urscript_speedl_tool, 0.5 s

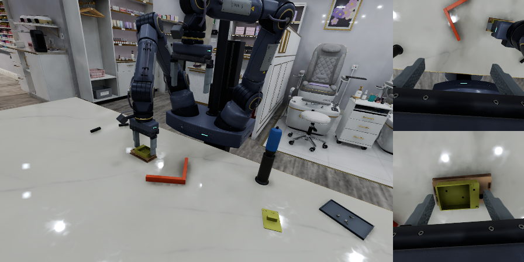R -173 394 638, 0 100 -1, -83 0 56, 81. L -12 125 594, 0 100 0, -85 0 52, 110. Base. Camera 1192, 3 43 90, 100 -8 0

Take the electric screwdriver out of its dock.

speedl(in_tool([-0.001, 0.000, -0.060, 0.00, 0.00, 0.00]), a=5) # right
rq_move(0) # right
speedl(in_tool([0.000, 0.000, 0.000, 0.00, 0.00, 0.00]), a=5) # left
rq_move(0) # left
set_base([0.000, 0.000, 0.000])
